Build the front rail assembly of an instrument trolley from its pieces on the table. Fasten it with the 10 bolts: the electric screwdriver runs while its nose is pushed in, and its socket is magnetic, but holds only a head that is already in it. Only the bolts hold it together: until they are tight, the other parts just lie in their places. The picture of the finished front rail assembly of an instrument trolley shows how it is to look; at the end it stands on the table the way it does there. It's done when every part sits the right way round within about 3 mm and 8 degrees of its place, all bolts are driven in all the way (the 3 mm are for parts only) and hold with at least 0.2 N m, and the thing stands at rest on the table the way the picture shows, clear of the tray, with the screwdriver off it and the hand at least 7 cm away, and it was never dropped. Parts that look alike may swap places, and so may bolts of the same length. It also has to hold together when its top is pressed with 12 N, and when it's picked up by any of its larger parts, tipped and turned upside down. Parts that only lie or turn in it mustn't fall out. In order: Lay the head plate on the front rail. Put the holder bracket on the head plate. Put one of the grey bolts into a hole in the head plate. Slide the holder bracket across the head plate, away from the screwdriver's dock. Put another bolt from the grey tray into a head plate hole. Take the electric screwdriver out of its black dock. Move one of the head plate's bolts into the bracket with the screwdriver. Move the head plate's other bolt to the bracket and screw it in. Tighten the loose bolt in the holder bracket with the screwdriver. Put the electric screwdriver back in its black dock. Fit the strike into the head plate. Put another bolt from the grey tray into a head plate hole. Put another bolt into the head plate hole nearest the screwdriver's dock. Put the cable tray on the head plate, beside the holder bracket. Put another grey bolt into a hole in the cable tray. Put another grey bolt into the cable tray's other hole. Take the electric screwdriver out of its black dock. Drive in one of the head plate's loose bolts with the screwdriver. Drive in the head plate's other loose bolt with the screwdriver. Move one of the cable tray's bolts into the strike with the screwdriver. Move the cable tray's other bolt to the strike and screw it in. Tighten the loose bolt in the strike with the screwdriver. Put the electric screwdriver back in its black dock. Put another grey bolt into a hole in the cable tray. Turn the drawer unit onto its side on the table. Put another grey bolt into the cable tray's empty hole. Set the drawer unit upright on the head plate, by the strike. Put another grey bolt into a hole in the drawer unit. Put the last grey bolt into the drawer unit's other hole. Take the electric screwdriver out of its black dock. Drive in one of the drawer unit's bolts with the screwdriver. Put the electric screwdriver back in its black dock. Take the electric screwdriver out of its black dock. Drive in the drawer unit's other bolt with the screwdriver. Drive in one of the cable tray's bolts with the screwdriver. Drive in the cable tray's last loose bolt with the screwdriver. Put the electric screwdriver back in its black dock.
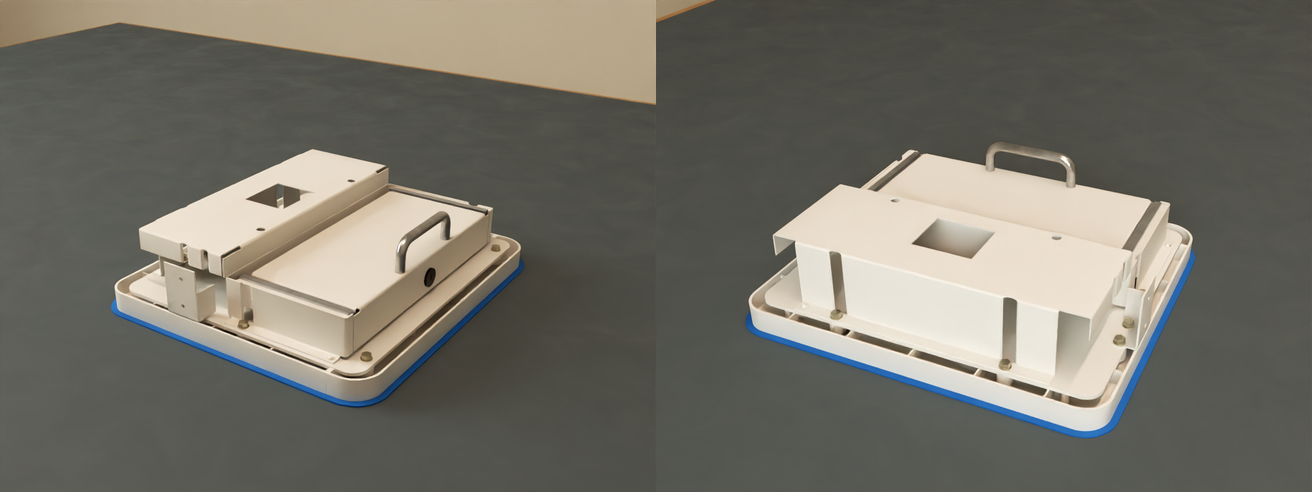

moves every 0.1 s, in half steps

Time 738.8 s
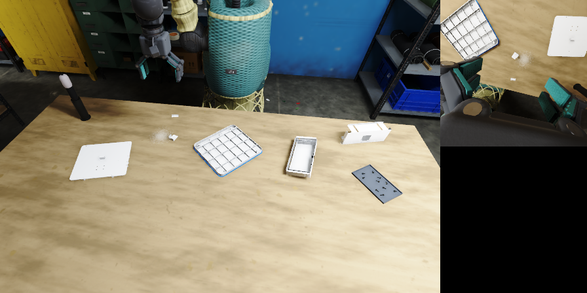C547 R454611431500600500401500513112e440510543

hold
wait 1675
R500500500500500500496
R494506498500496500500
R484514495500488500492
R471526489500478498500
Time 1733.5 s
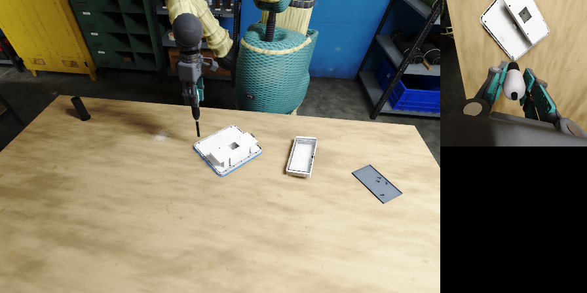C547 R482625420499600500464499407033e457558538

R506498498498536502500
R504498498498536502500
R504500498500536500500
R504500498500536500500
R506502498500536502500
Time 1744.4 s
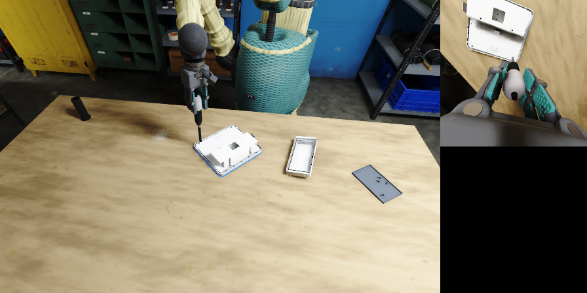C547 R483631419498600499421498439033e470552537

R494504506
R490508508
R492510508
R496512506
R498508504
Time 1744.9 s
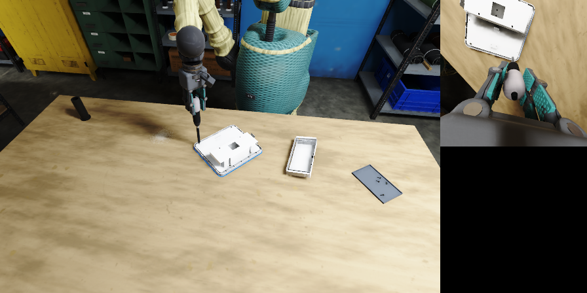C547 R482634420498600499421498439033e469552538

R498506502e494504500
hold
hold
hold
hold
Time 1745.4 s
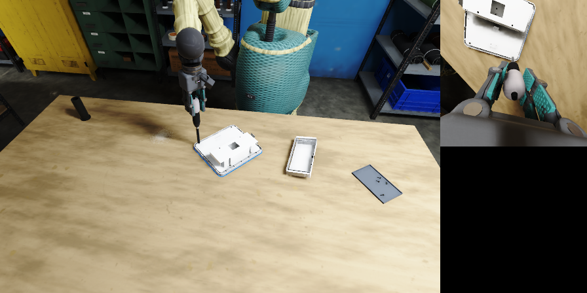C547 R481635421498600499421498439033e468552538

hold
hold
hold
hold
R502498500
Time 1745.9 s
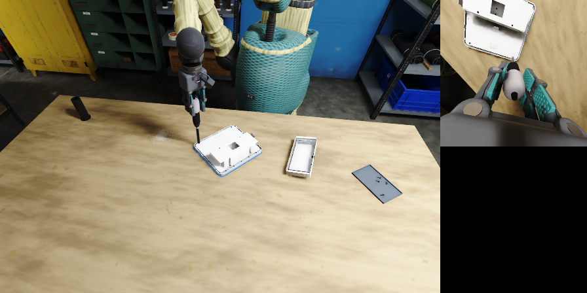C547 R481635421498600499421498439033e468552538

hold
hold
hold
R500500502
hold
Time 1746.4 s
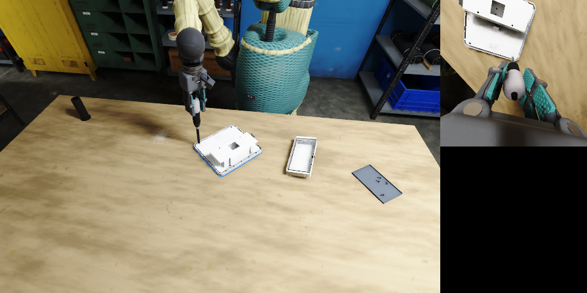C547 R481635421498600499421498439033e468552538

hold
R500500502
hold
hold
R500500502502498500500
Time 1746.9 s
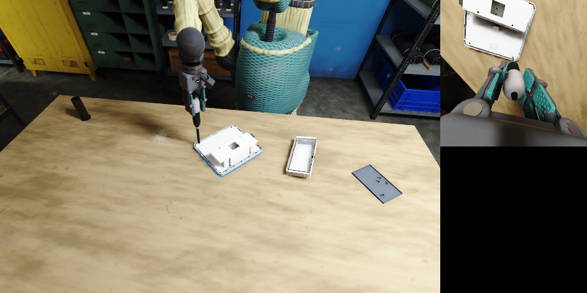C547 R481635421498600499421497439033e468552539

R502500504502484500500
R502500504502472500500
R500500502502466500500
R498500502504466500500
R500500500504466500500
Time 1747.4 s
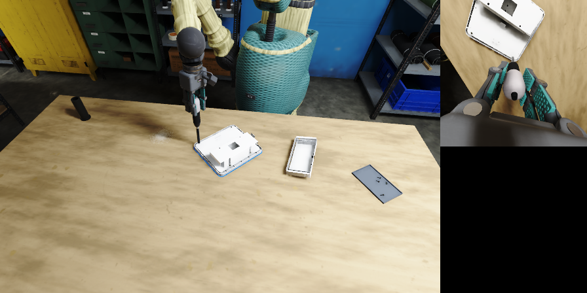C547 R481636421498600498438497421033e463554540

R500500500502464500500
R500500500502464500500
R500498500502466500500e466520494
R500498500502466500500
R500498500502466498500
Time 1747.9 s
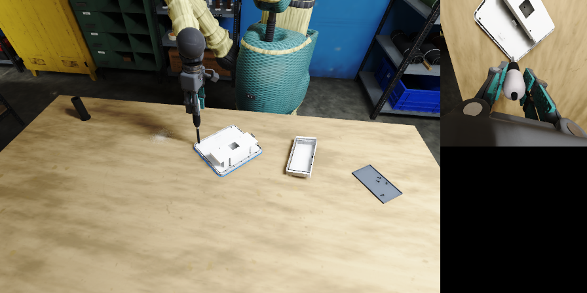C547 R481636421498600497467497406033e455559539

R500498500502464500500
R502498500502468500500
R500498498502482500500
R500498498
hold
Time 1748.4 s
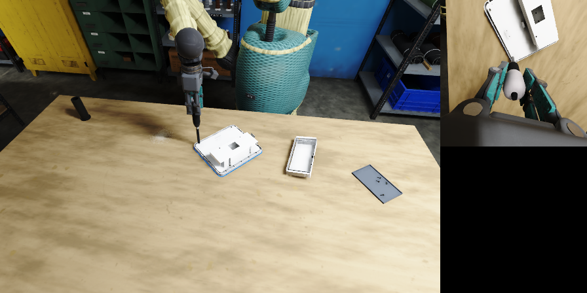C547 R481636421499600498489498401033e451562538

R502500496
R502500496
R502500496
R504498496
R502498496
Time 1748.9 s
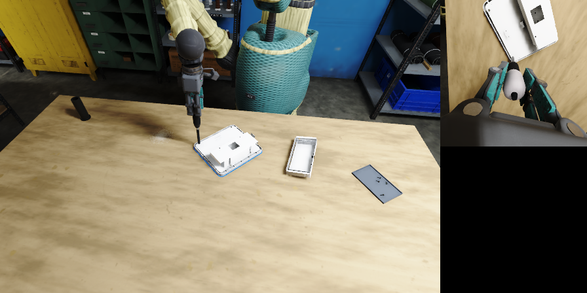C547 R482636420499600498488498401033e451562536

hold
hold
hold
R502498502
R502498502498500500500
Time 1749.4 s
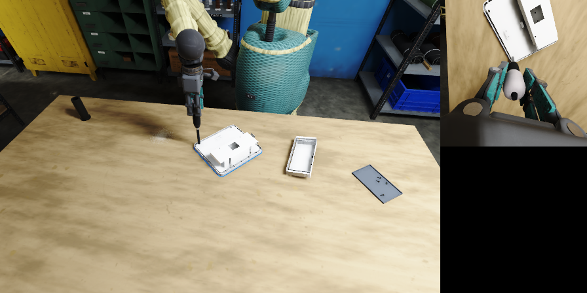C547 R482636420499600499488498401033e452562536

hold
hold
hold
hold
hold
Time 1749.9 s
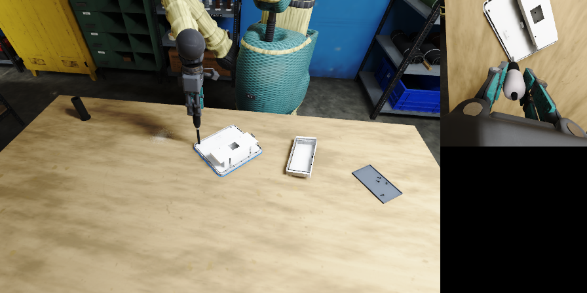C547 R482636420499600498488498401033e452562537

hold
hold
hold
hold
R502500500
hold
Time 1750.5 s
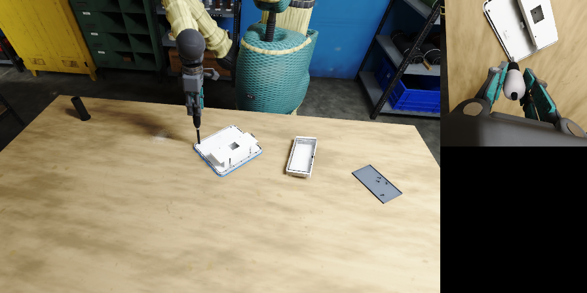C547 R482636420498600498488498401033e452562537

hold
R500498500498500498500
hold
hold
hold
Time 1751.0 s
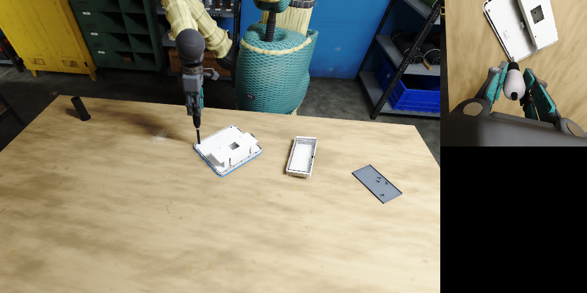C547 R482636420499600498488498401033e451562537

hold
hold
hold
R502500500
R502502500
